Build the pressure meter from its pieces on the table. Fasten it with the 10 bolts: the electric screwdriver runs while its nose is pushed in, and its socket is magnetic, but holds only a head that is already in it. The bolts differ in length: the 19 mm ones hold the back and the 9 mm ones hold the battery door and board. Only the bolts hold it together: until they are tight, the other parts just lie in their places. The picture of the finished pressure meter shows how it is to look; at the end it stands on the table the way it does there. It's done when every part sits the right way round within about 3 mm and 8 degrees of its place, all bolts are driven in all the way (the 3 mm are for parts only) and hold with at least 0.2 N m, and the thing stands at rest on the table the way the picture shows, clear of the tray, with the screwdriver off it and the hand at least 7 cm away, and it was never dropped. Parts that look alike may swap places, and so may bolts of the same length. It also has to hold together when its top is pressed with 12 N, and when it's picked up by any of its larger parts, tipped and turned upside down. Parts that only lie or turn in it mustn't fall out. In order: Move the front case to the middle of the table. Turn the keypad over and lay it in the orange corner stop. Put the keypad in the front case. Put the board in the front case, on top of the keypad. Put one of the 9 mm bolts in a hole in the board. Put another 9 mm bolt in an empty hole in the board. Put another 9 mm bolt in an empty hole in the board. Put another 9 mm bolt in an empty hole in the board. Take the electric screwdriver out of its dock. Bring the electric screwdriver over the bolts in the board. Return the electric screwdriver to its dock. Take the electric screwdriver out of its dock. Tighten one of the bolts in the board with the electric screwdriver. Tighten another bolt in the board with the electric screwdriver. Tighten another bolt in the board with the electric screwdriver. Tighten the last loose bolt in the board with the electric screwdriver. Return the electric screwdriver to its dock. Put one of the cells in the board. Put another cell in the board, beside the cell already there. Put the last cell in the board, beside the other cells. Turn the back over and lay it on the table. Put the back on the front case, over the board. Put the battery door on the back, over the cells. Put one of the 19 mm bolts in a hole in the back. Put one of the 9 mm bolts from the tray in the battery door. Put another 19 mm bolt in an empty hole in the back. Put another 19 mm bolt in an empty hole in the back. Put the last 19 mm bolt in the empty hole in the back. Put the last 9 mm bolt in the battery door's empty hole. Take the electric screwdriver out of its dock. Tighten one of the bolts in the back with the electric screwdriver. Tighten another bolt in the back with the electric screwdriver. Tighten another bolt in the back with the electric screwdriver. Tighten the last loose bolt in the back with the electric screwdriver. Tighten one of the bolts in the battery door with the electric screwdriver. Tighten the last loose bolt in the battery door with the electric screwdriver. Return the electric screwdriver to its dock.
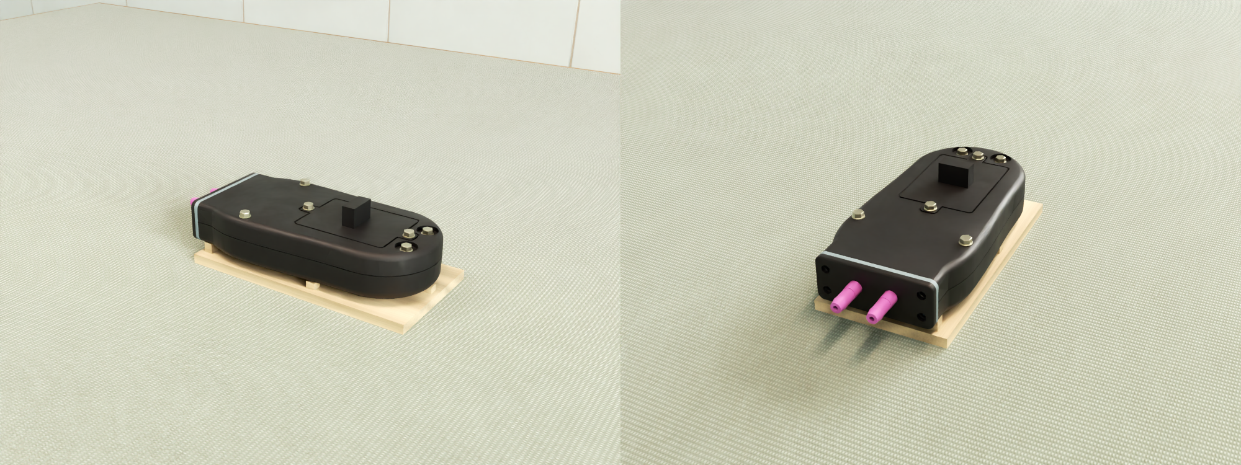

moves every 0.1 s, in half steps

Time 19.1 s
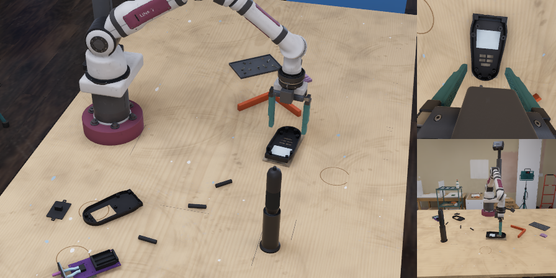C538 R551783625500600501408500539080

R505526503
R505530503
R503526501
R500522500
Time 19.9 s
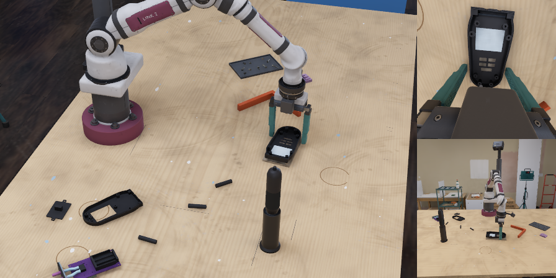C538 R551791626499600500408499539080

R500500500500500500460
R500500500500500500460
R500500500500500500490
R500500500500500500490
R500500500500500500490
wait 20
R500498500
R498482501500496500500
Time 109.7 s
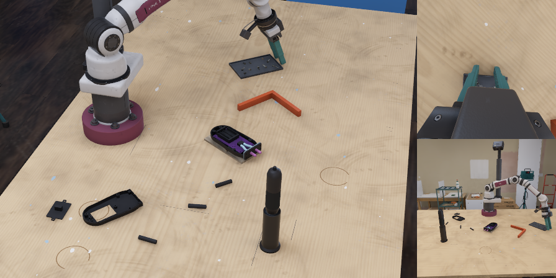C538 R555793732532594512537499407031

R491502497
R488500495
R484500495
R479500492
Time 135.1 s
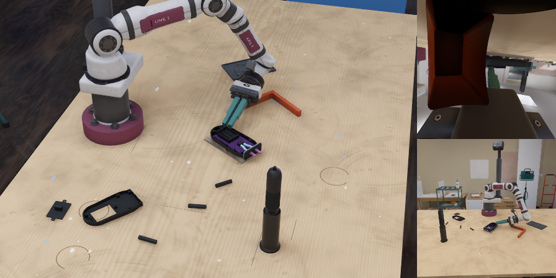C538 R510785633457528414589500455006

hold
R500502500
hold
hold
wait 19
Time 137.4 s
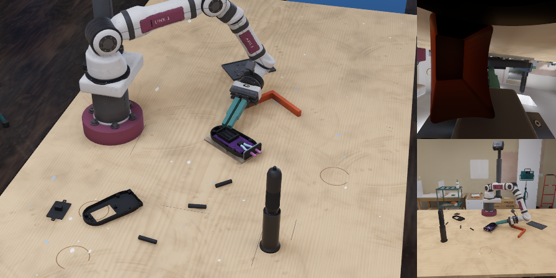C538 R510785633457528414589500455006

R500502500500500500514
R500502500500500500507
hold
hold
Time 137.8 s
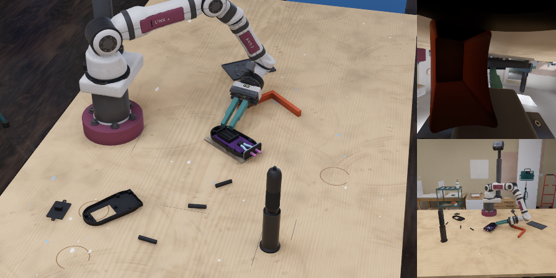C538 R510785633457528414589500455013

hold
R501498502
R501496504
R505488509
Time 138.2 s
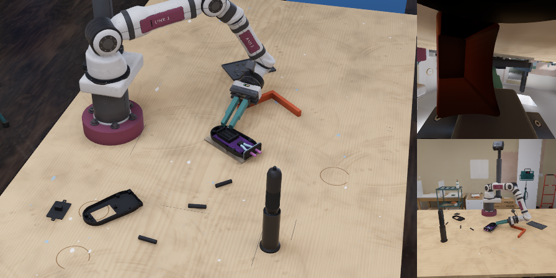C538 R510785633457528414589500455013

R507480510
R504482507
R501492504
hold
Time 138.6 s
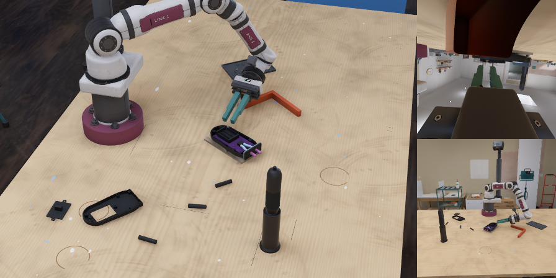C538 R511782635457528414589500455013

hold
hold
hold
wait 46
R500500500503500501497
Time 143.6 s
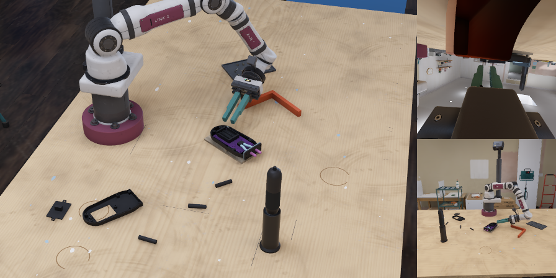C538 R511782635457528414589500455013

R502492514506496500507
R508482533511492501500
R513482561521486502500
R513490584535478504500
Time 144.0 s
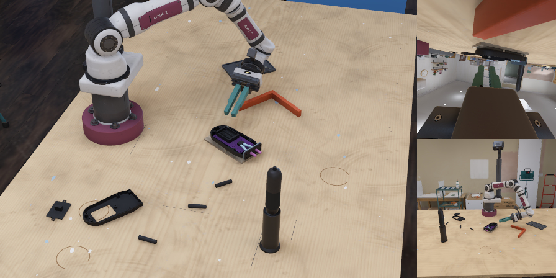C538 R513779642462535414592505461010

R515496596543472503500
R518496597547470504500
R520496592549468504500
R522494585551468503500
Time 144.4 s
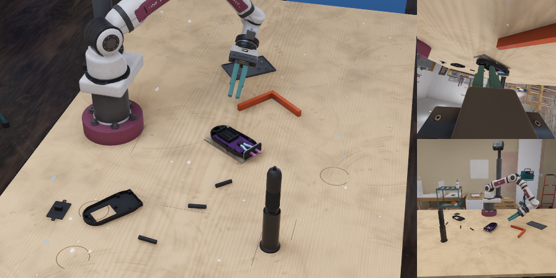C538 R516779661478561423598516485010

R520498584551468503500
R518502585551468503500
R517504589551468503500
R513506590552468505500
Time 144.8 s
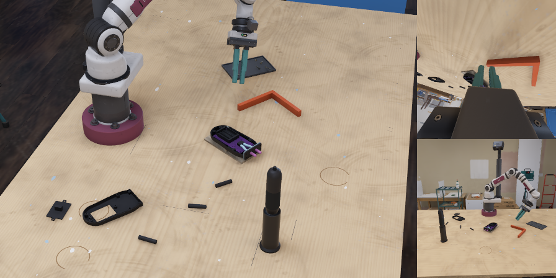C538 R520779679492584446597519515010

R512508593552468505500
R513510596551468503500
R512512601551470503500
R510514601549470504500
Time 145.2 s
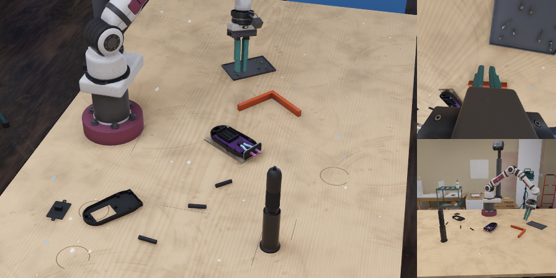C538 R522781699498597477590512542010

R509514591542474502500
R508514579534478502500
R508520552525486501500
R508528527517492501500
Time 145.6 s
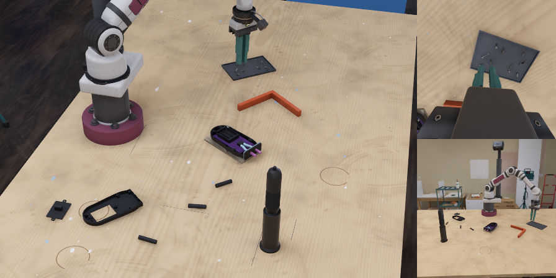C538 R524784715498600500582502557010

R505524509511496501500
hold
hold
hold
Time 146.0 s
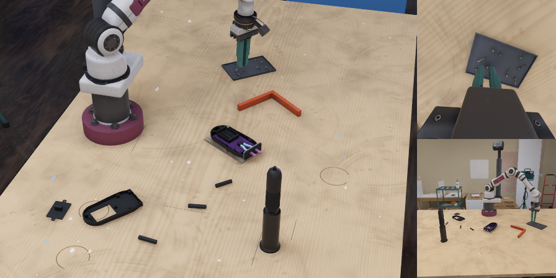C538 R524787716497600504581500559010

hold
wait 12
R503502497
R508512493499498498500
R512520490499496498500
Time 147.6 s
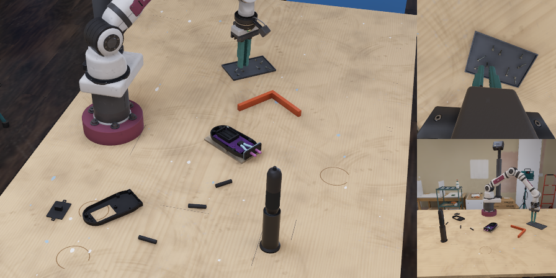C538 R525788715498600504581499559010

R508522493
R503518497
R500516500
R500512500
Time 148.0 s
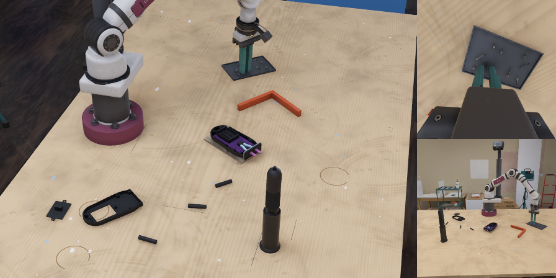C538 R526792714498600504580499560010

R500506500
R500502500500500500490
hold
hold
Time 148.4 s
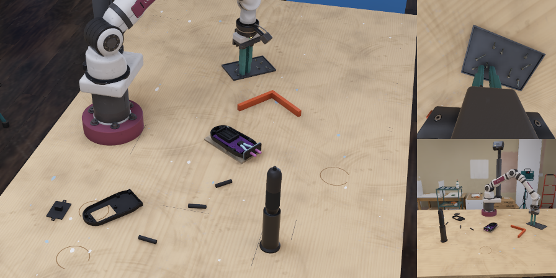C538 R526793714498600504580499560008

hold
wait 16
R500498500
R498482494496502501500
R500462485492506500500
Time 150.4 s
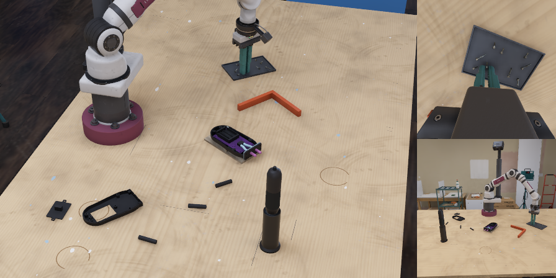C538 R526792714498600503580500559006

R501456456483512499500
R502460420472518498500
R503468394463522497500
R502472384457528497500
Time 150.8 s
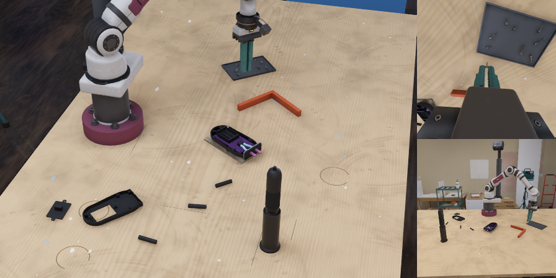C538 R526783699499599487587507549006

R499478381451530498500
R498482379449532497500
R500484379446534496500
R503484380446534496500
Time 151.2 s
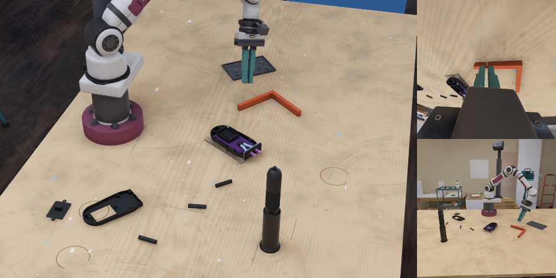C538 R526779675495590456596517524006

R504482384444534496500
R503482388444534496500
R501486389446534496500
R501492387446534496500
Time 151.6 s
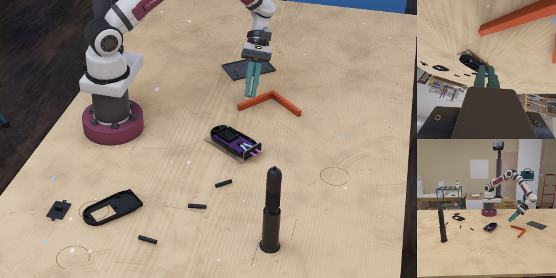C538 R527775651482569429598518493006

R500496385448532495500
R497498384451530496500
R497502388455526497500
R498508398461522497500
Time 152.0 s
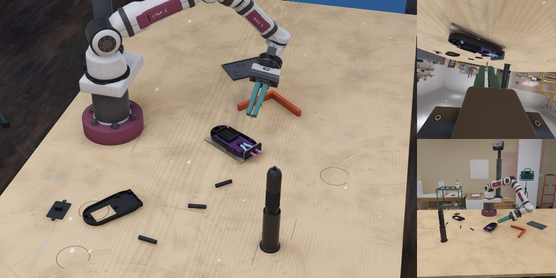C538 R527775628466543416594509466006

R498518419470518497500
R499528442477514499500
R500534466485508498500
R500536485
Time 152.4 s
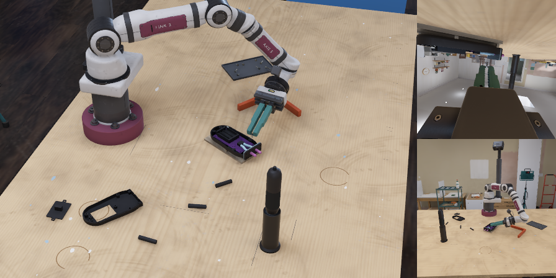C538 R526780615457528414589501455006

R501524497497500499500
R502510499
hold
hold
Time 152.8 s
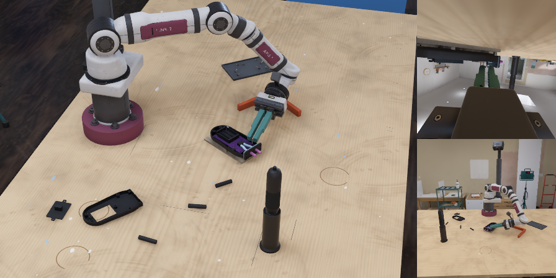C538 R526783615457528414589500455006

hold
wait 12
R501506502
R501510504
R501508502
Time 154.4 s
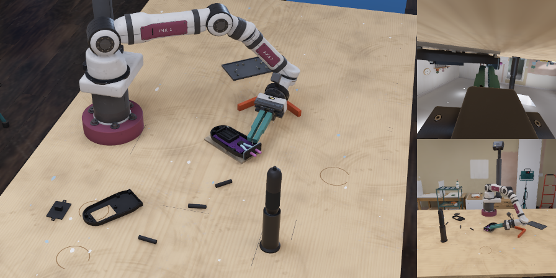C538 R527784615457528414589500455006

R500504500
R498502501
hold
hold
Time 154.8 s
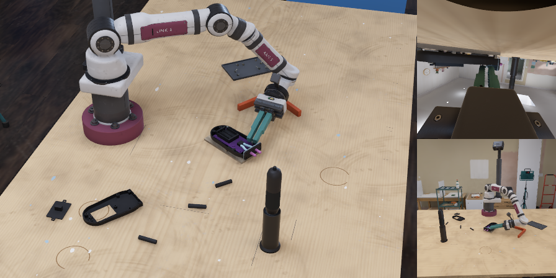C538 R526784615457528414589499455006

R500500500
hold
R502500499
hold
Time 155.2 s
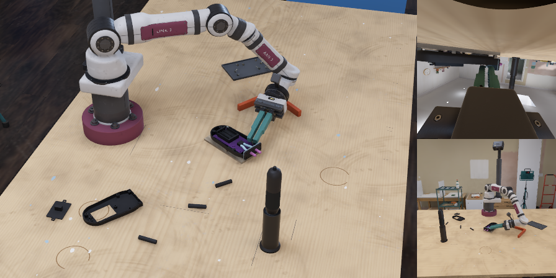C538 R527784615457528414589500455006

R501502502
hold
R499500503
R500500500
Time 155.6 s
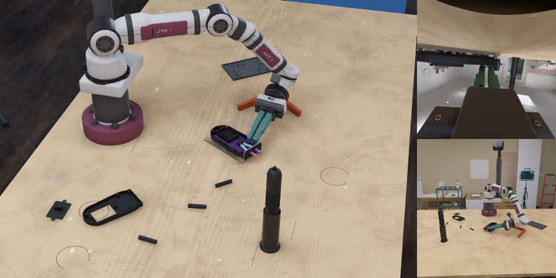C538 R526785615457528414589500455006

hold
R499502498
hold
R500502500
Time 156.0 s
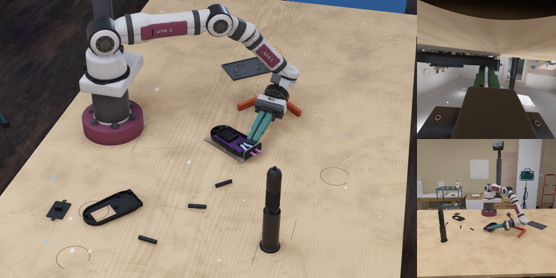C538 R526785615457528414589500455006

hold
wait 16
R500502500
hold
R500502500500498500515
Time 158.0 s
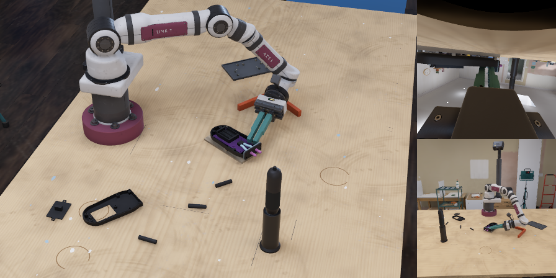C538 R526785615457528414589500455006

R500500500500498500507
hold
hold
hold
